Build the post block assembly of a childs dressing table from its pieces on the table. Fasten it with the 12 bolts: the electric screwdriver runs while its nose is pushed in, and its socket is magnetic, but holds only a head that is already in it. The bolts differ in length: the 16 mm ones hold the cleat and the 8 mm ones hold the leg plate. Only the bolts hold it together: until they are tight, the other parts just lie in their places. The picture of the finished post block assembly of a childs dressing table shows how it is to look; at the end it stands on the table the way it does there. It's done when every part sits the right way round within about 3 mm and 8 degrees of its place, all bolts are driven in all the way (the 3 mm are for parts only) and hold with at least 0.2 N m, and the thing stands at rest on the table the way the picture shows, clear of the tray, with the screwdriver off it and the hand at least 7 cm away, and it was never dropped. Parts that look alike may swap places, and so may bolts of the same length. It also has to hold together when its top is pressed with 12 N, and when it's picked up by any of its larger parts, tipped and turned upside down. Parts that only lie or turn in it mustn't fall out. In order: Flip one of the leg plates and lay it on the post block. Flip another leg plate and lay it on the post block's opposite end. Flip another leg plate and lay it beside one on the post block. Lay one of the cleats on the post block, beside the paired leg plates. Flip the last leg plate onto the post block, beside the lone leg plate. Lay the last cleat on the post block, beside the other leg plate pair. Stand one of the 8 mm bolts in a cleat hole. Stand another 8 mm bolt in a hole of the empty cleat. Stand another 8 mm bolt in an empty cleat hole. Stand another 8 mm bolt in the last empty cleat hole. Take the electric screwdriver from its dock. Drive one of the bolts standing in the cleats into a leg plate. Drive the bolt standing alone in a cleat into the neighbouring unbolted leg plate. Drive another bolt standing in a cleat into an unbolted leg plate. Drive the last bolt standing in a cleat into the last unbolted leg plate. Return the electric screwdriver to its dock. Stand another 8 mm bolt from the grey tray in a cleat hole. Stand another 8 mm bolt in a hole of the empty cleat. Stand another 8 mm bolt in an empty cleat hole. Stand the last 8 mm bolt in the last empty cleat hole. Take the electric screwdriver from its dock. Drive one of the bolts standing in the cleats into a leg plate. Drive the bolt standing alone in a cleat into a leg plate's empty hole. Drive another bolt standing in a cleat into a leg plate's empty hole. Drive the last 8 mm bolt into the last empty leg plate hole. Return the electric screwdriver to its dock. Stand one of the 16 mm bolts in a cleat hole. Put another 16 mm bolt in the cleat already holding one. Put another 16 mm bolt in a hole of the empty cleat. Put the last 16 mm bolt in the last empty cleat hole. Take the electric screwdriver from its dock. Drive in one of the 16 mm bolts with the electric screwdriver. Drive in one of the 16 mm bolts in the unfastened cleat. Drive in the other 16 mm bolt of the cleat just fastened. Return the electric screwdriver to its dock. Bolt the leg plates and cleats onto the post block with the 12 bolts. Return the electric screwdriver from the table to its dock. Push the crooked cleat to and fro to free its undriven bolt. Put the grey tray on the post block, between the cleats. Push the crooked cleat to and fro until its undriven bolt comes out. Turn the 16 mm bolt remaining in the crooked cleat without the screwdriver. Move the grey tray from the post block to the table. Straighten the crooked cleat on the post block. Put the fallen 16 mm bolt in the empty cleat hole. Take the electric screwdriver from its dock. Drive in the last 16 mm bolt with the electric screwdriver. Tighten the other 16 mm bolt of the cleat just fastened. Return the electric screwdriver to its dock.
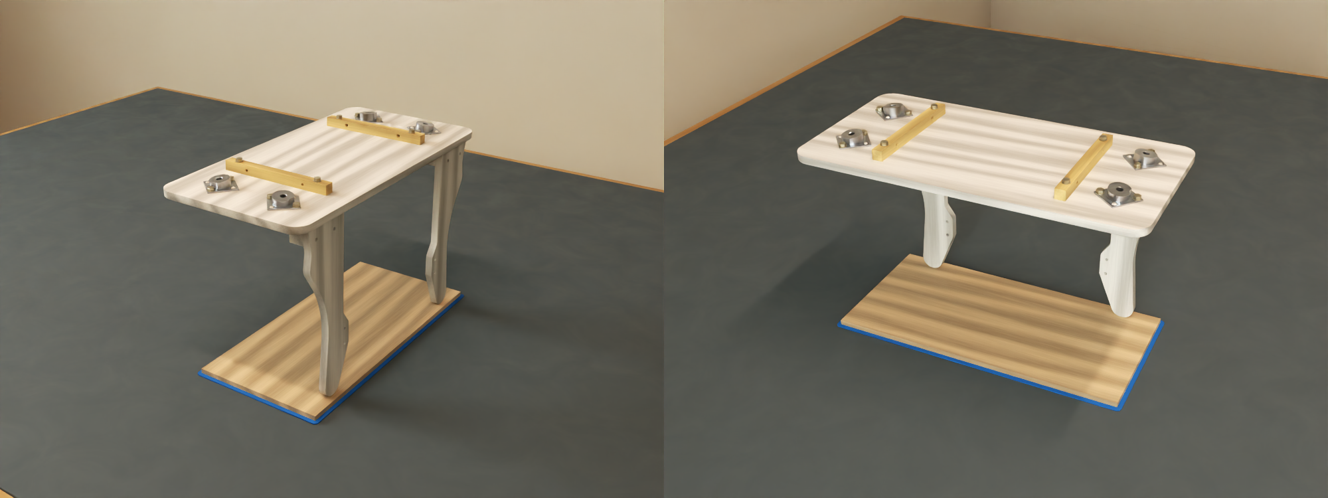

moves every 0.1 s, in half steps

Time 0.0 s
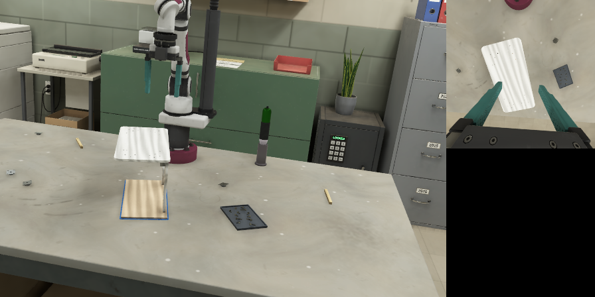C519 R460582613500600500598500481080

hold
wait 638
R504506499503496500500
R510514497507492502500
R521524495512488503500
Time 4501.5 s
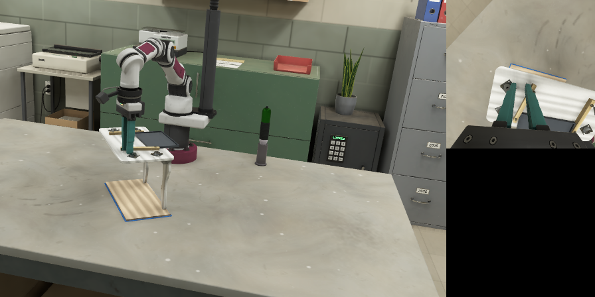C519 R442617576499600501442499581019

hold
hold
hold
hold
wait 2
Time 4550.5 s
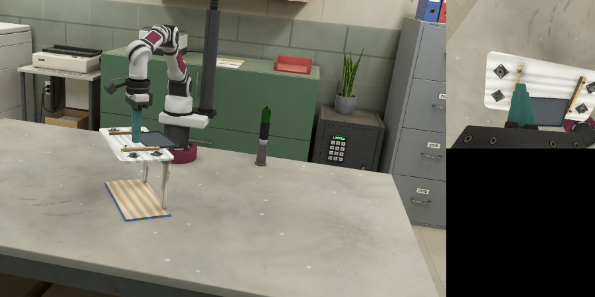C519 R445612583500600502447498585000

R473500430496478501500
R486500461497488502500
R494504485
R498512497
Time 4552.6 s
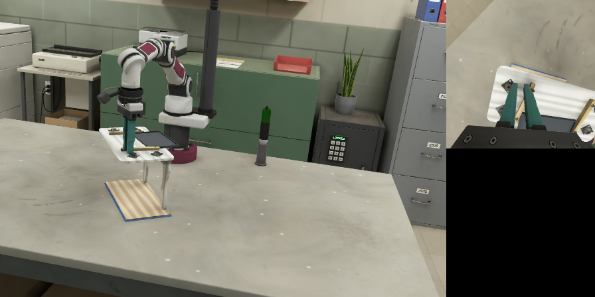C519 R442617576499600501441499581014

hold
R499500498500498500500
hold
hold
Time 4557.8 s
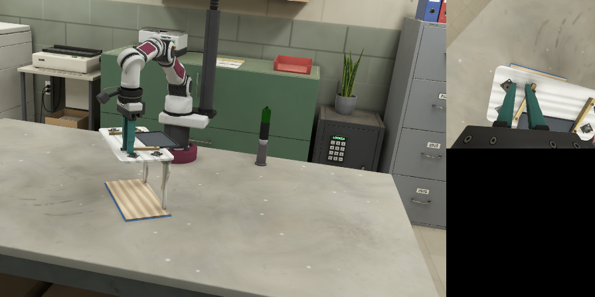C519 R442617576499600501442498582018

hold
hold
hold
hold
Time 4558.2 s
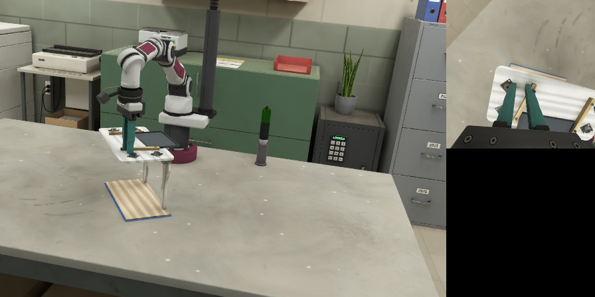C519 R442617576499600501442498582018

hold
hold
hold
hold
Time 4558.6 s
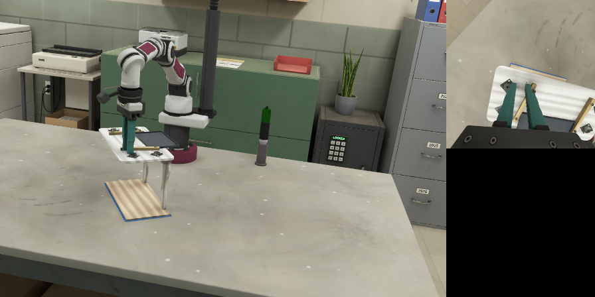C519 R442617576499600501442498582018

hold
hold
hold
hold
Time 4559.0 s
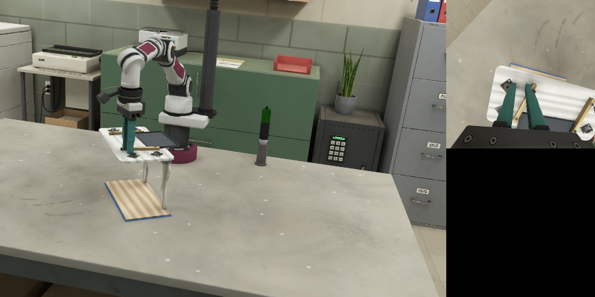C519 R442617576499600501442498581018

hold
hold
hold
hold
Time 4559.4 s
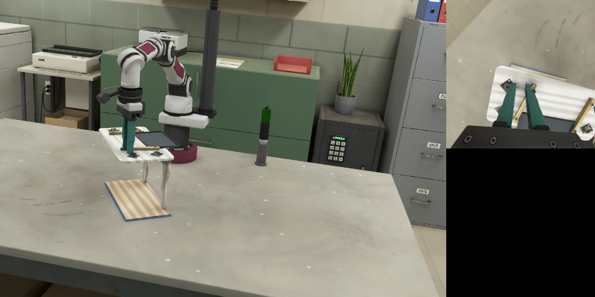C519 R442617576499600501442498581019

hold
hold
hold
hold
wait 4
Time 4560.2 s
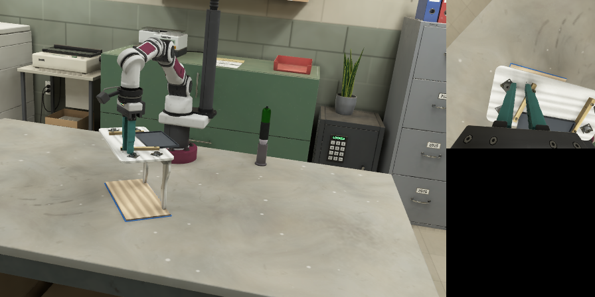C519 R442617576499600501442498581019

hold
hold
hold
hold
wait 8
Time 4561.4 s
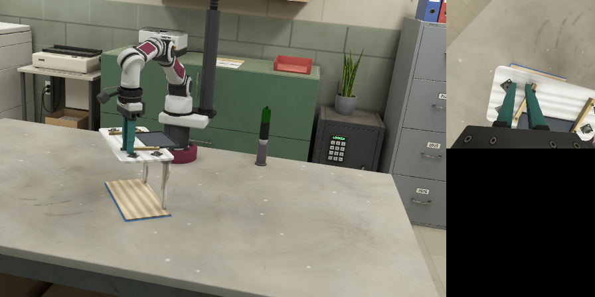C519 R442617576499600501442499581019

hold
hold
hold
hold
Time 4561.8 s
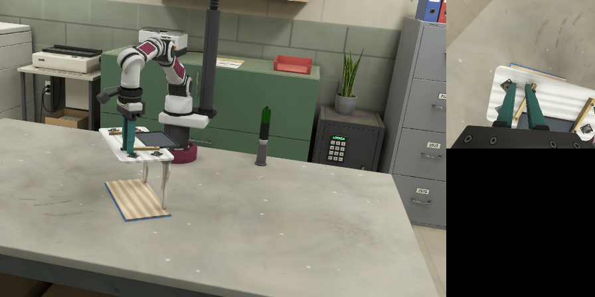C519 R442617576499600501442499581019

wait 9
R497502500500496500491
hold
hold
hold
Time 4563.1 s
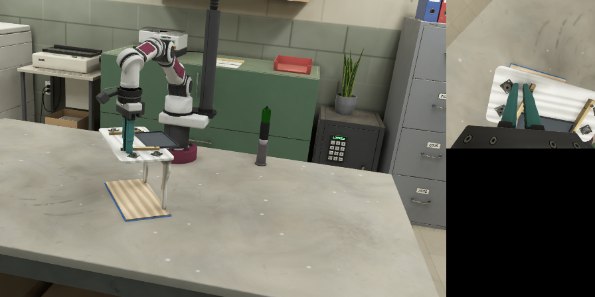C519 R442617576499600501441499581009

hold
R500496500
R498486501
R498480501
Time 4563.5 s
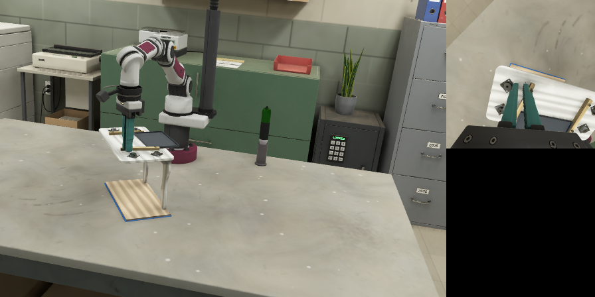C519 R441615577499600501440499580009

R498480501
R501486502500512500500
R500494500500532500500
R506498495500532500500
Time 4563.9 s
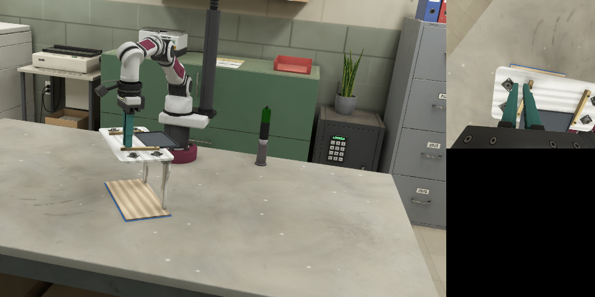C519 R441613577499600501452499588009

R513498490500516500540
R514498492500504500540
R508500497500500500540
R502500499500500500540
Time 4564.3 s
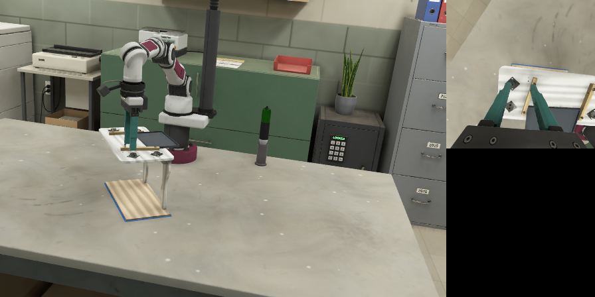C519 R444613575499600501455499590050

R500500500500500500537
hold
hold
hold
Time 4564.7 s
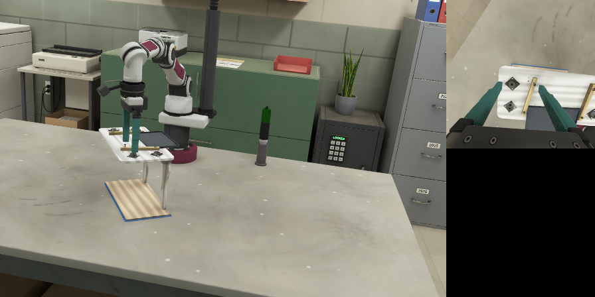C519 R444613575499600501456499590079

hold
R499506498
R500514497
R500520497
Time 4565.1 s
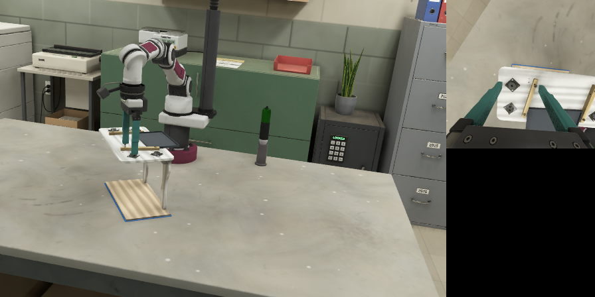C519 R444614575499600501456499590079

R500520500
R500516500
R500510500
hold
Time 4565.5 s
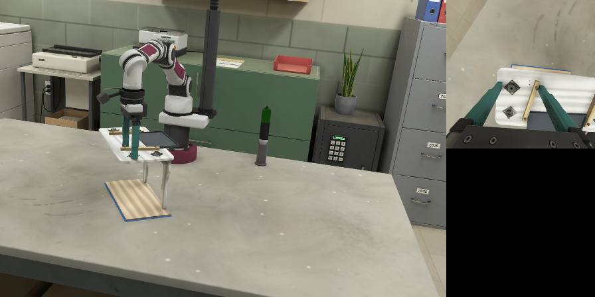C519 R444617575499600501456499590079

R500502500
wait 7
R500500500500500500492
hold
hold
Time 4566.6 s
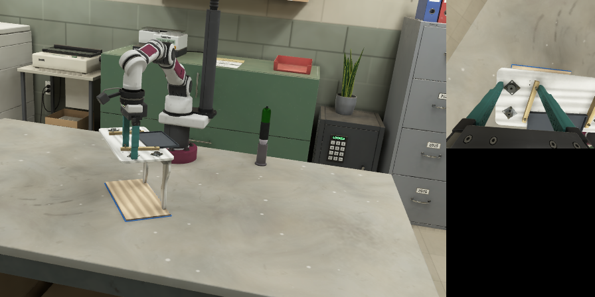C519 R444618575499600501455499590072

hold
R500500500500500500483
hold
R498500501
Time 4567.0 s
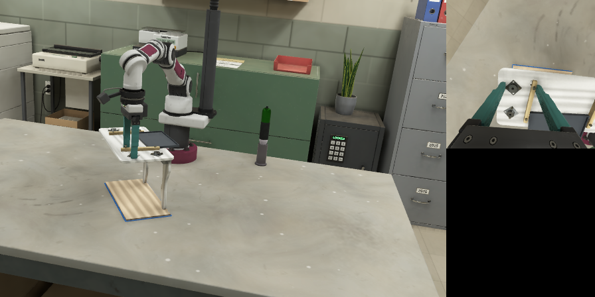C519 R444618574499600500456499590065

R500500500
R499500498
hold
R500500497
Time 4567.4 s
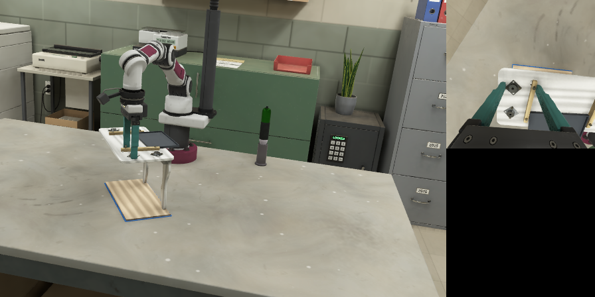C519 R444618574500600501456499590065

hold
hold
hold
hold
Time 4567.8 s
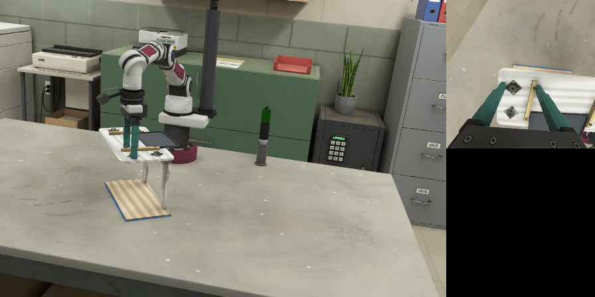C519 R444618574500600501456499590065

hold
hold
hold
hold
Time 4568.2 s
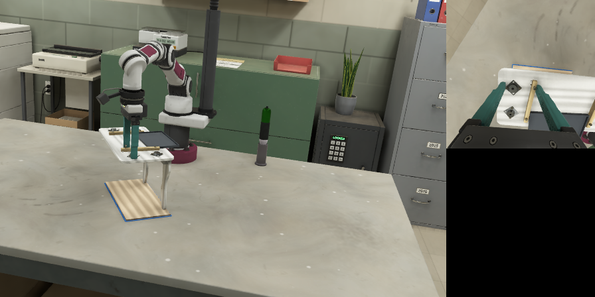C519 R444618574500600501456499590065

hold
hold
R500500497500498500514
R500500497500498500511
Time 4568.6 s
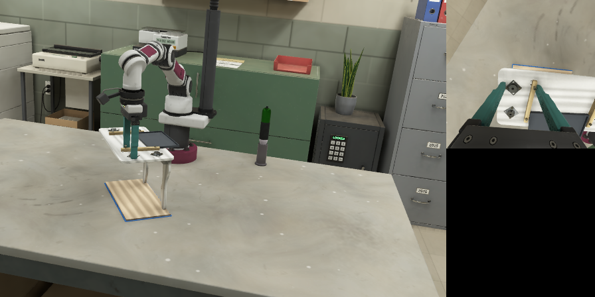C519 R444618574500600501456499590069

hold
hold
R500498500
R500492500
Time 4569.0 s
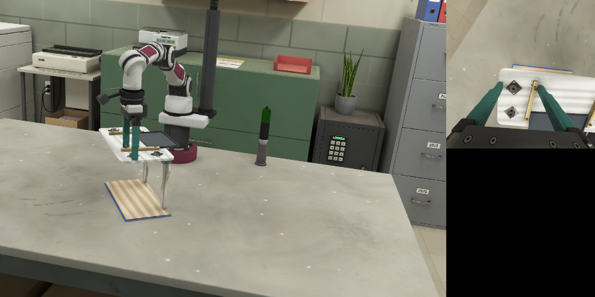C519 R444617574500600501455499590076

R500482500
R500478500
R498478501500506500500
R498486501500542500500
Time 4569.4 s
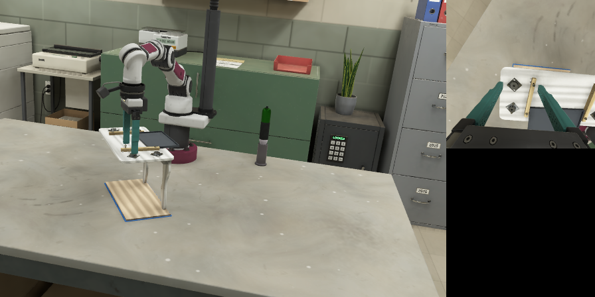C519 R444613574500600501460499592076

R500494500501582502484
R500498500501606502500
R500500500500612500500
R500500500500612500500
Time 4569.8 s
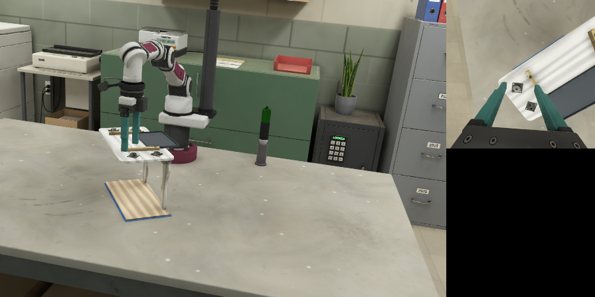C519 R444612574499600501524499597060

R502502503500608500500
R510502527500578500500
R522500556500544500500
R530498577500526500500
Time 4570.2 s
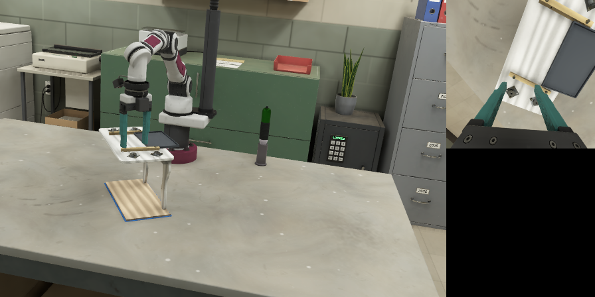C519 R447613582500600500574500567060

R533498585502522499500
R533496585502522499500
R533496585503522500500
R534498587503522500500
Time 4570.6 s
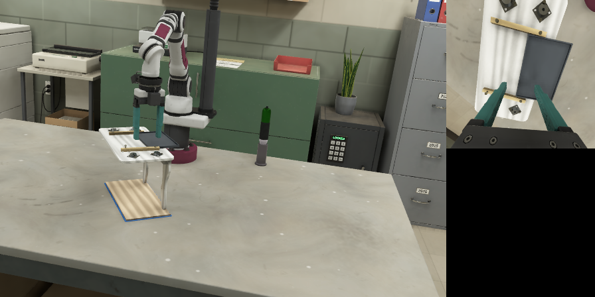C519 R453613600499600500584501554060

R532500586502520499500
R521500562502514499500
R510500527504506499500
R502508506
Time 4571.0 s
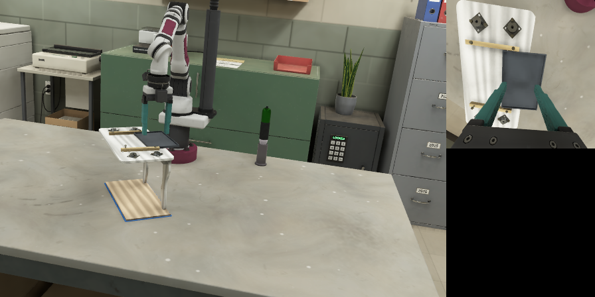C519 R457613610500600500589500546060

R500516500
R501518502
R503514500500500500500
R503510500
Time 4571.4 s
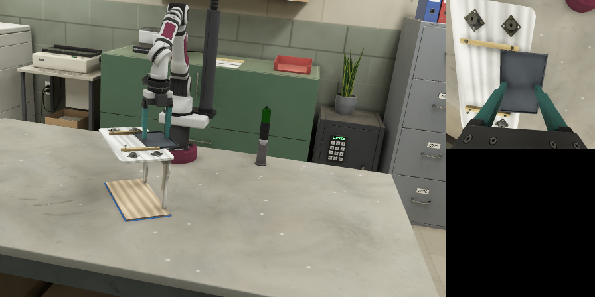C519 R457616610500600501589500546060

R500508500
R500506500
hold
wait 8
R501500502500500500520
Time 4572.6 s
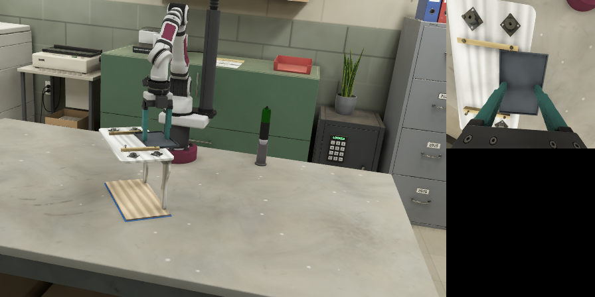C519 R457617610500600501589500546060

hold
hold
hold
hold
hold
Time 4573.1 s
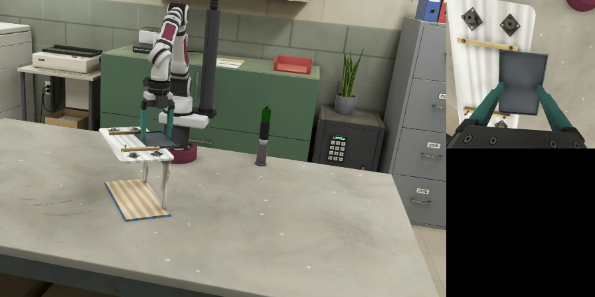C519 R457617610500600501589500546070

hold
hold
hold
hold
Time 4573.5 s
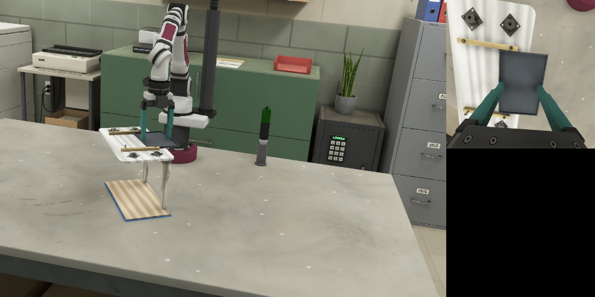C519 R457617610500600501589500546070

hold
hold
hold
hold
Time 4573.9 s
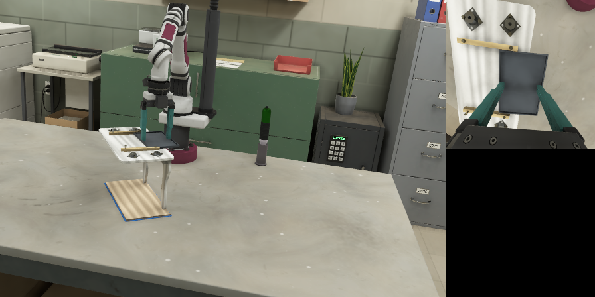C519 R457617610500600501589500546070

hold
hold
hold
hold
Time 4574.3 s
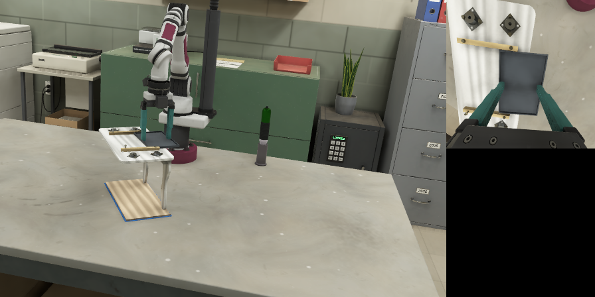C519 R457617610500600501589500546070

hold
hold
hold
hold
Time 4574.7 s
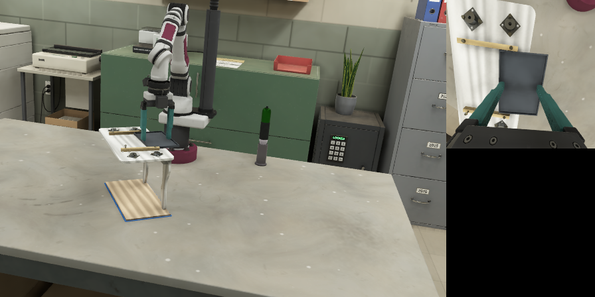C519 R457617610500600501589500546070

hold
hold
hold
hold
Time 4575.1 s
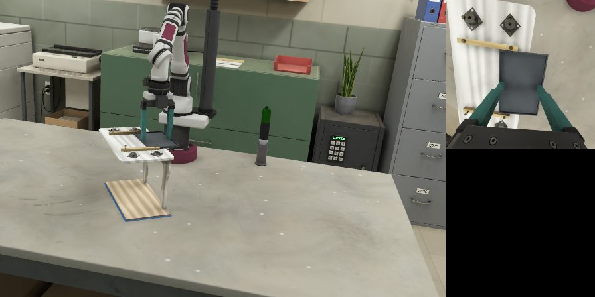C519 R457617610500600501589500546070

hold
hold
hold
hold
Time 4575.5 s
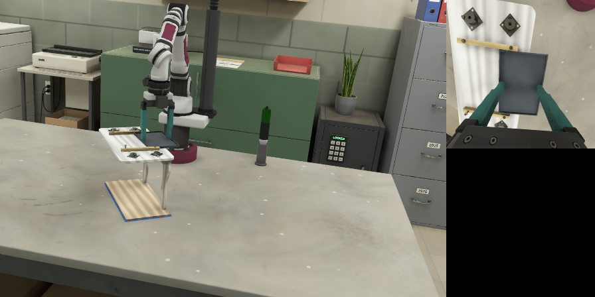C519 R457617610500600501589500546070

hold
hold
hold
hold
